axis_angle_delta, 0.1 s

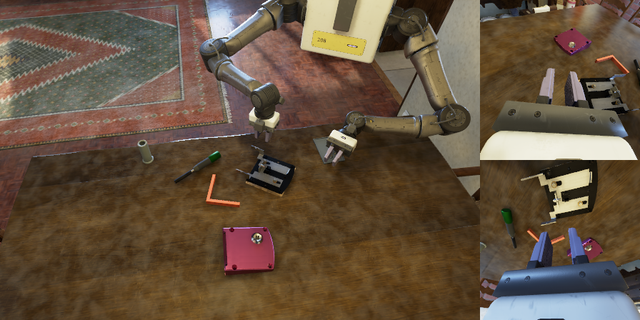R 543 -151 238, 1 2 -100, 10 100 2, 31. L 526 104 188, 92 -25 -29, -26 -97 0, 22. Base. Camera 1332 89 1095, -58 -25 -77, -38 93 -1

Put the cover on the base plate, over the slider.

right position: 0.2 0.1 0.1; rotation: 0.60 0.39 -0.70 0.1
left position: 0.2 0.1 0.1; rotation: 0.67 -0.66 -0.33 0.1
base: 2.6 1.6 -1.0
